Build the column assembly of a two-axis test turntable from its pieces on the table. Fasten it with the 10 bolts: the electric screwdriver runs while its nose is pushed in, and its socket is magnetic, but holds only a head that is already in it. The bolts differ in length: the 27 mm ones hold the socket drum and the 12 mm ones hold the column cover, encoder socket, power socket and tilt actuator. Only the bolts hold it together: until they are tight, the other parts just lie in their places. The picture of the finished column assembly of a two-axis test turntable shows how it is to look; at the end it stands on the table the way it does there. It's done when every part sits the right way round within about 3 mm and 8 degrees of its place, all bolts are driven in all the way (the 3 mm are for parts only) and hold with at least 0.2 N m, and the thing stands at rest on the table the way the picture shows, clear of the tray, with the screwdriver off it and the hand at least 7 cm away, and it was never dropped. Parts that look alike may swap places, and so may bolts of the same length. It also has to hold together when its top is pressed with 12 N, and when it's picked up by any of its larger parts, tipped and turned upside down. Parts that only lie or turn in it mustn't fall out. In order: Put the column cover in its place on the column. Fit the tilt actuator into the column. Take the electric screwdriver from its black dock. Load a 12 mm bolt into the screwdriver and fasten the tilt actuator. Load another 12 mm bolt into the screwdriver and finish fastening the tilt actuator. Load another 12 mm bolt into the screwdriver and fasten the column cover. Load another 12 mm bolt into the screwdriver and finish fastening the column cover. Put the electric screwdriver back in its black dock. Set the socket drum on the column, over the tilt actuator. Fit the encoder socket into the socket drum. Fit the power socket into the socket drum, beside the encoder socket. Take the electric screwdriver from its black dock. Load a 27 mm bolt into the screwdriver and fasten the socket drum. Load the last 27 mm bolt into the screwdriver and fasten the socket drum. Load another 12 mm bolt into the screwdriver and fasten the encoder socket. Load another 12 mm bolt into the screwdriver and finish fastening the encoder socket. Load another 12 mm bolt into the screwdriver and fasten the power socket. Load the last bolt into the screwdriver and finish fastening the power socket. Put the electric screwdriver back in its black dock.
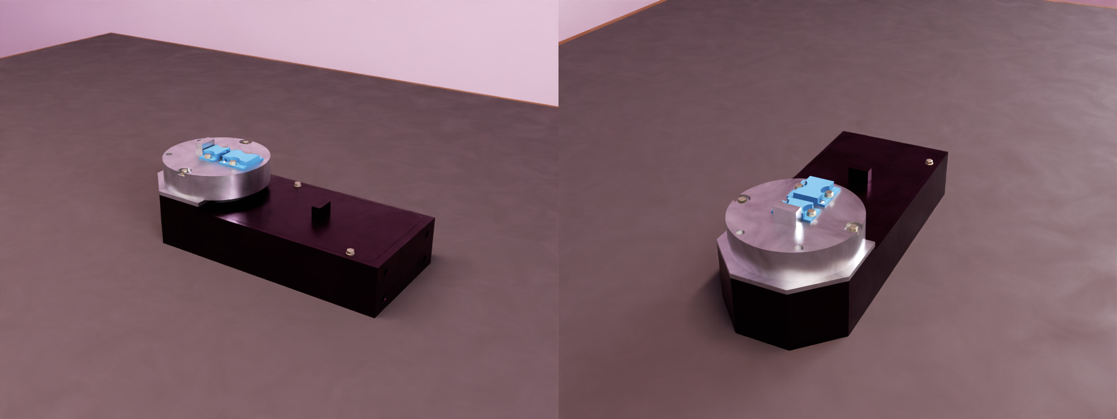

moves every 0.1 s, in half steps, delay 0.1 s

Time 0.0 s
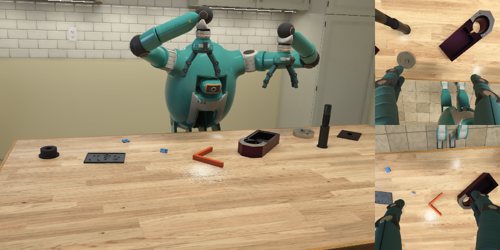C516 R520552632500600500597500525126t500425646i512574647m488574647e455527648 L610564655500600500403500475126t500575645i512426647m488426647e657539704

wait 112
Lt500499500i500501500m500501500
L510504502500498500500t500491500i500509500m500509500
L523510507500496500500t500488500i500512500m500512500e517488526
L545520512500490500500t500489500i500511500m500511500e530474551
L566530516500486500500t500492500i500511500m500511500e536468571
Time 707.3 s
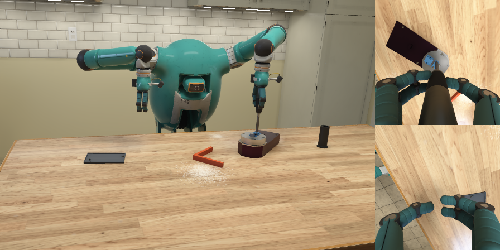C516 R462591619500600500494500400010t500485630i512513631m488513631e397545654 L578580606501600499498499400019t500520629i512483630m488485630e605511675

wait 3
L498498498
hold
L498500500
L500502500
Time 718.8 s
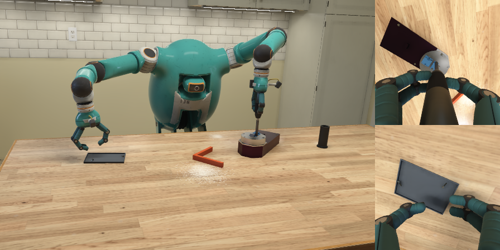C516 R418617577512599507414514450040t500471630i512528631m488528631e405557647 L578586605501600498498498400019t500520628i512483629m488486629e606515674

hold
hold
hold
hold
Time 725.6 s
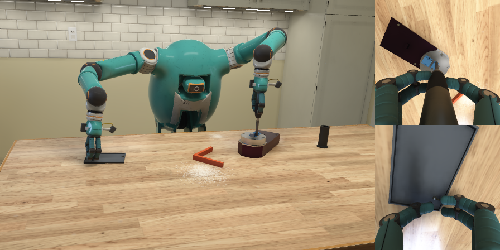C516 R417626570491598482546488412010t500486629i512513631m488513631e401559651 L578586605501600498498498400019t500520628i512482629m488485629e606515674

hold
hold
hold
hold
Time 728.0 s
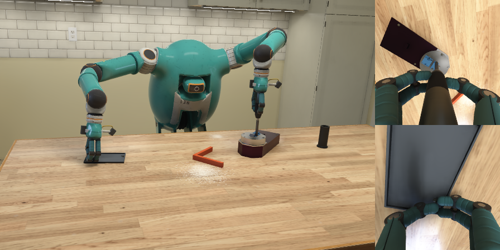C516 R417629569491598481546487412000t500493627i512508628m488507628e401560651 L578586605501600498498498400019t500520628i512482629m488485629e606515674

R500504500502500500500
R500504500i500502502
Ri500503502
Rt500501501i500501502m500499501
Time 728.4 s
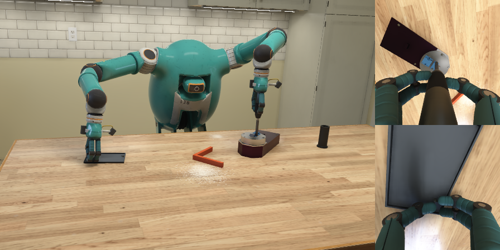C516 R417629569491598482546488412003t500489629i512509629m488510630e402560651 L578586605501600498498498400019t500520628i512482629m488485629e606515674

Rt500504500i500497501m500496500
Ri500496501m500495500
Rt500504500i500496500m500495500
Rt500501500i500499500m500499500
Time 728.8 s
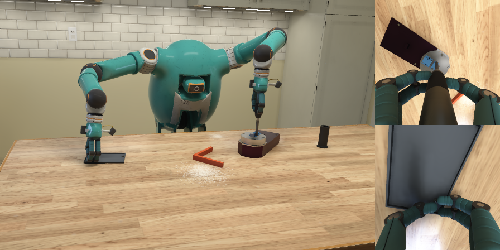C516 R417629569492598482546488412000t500492629i512507630m488507630e402560651 L578586605501600498498498400019t500520628i512482629m488485629e606515674

Rt500503499i500499500m500498499
Rt500504497i500497499m500497498
hold
Rt500502499m500498499
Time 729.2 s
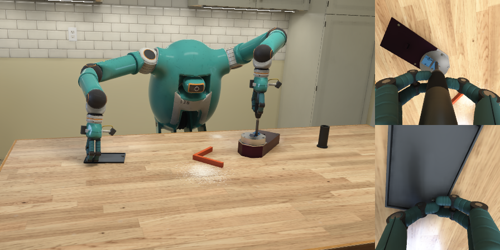C516 R417629569491598482546488412000t500495628i512505629m488505630e402560651 L578586605501600498498498400019t500520628i512482629m488485629e606515674

R500504500500500502500i500499500
R500502500
hold
R500500498
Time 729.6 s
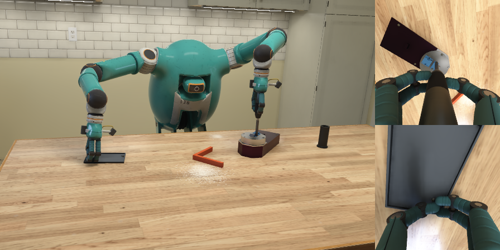C516 R417629570491598482546488412000t500495628i512505629m488504630e401560651 L578586605501600498498498400019t500520628i512482629m488485629e606515674

R500498498
R500494498
R500488500
R500488500m500499500
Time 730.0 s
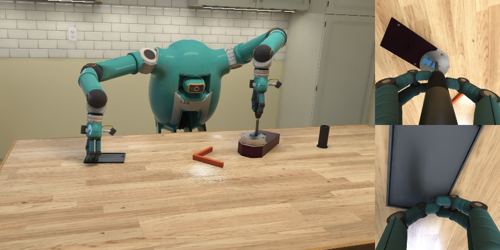C516 R417628570491598482546488412000t500495628i512505630m488504630e401560651 L578586605501600498498498400019t500520628i512482629m488485629e606515674

R500492498
R500494498
hold
hold
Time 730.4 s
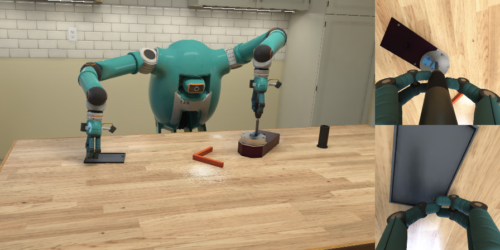C516 R417626570491598482546488412000t500495628i512505630m488504630e401559651 L578586605501600498498498400019t500520628i512482629m488485629e606515674

hold
hold
Li500512497
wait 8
R500496498 L502510500
R500488498 L502506500
R508476502500502498500 L500496500
R519468506502506492500 L500484500
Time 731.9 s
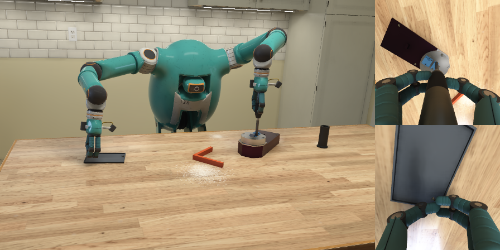C516 R417624569491598482546488412000t500495628i512505630m488504630e401558651 L578585605501600498498498400019t500520628i512482630m488485629e606515674

R538468512505510487500 L500472500i500512496
R563474520506516481500 L498452500500500502500
R580482525507522475500 L495452503498498510500
R588488529510524472500 L492462507495494522500
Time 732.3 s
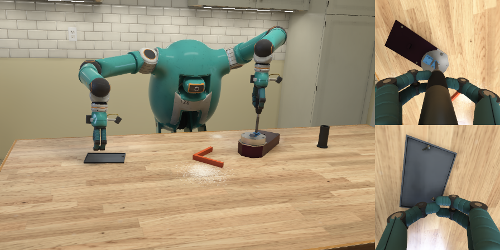C516 R426618572499599485537486408000t500495628i512505630m488504630e401556651 L578579605500600499498499400019t500520629i512482631m488485630e605513675

R590490529513524470500 L486480509492492535500
R590492529515526470500e508506493 L479496512490488549500
R592492530516526473500 L476508515489486559500
R590490529516524473500 L476512517490486563500
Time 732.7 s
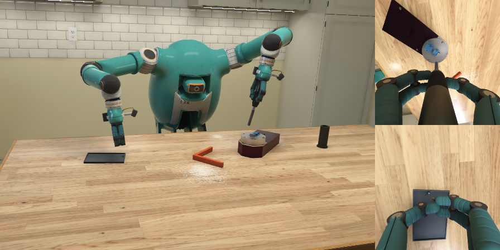C516 R446615579518598492516489402000t500495628i512505630m488504630e402558650 L574574607475597492506494400019t500520629i512482631m488485630e615514681

R590490528518524473500 L474512517492486564500
R592494528520524474500 L472514515492488564500i500513494e559560541
R592494528520524474500e519520490 L473518513495490562500
R590492529522522474500 L475526513496492556500
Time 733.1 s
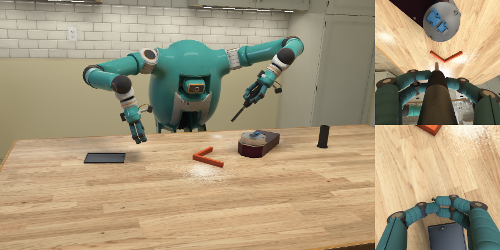C516 R467613585537593500496501400000t500495628i512505630m488504630e405562648 L567576610435574482519493402019t500520629i512482631m488485630e630525690

R590486528522522474500 L476530507496492546500
R589502533526522475500 L476552505500496529500
R590492529526520475500 L476538499499498516500
R590492528527520477500 L478526497
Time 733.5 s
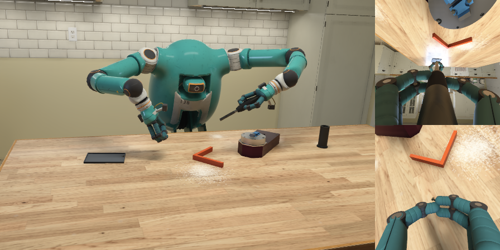C516 R488611592554584507481521404000t500495628i512505630m488504630e409567646 L561583612416549477525498403019t500520629i512482631m488485630e636539693

R592492528527518477500e529524488 L484514497
R592492530527518477500
R588492529529516480500
R586494529528514482500
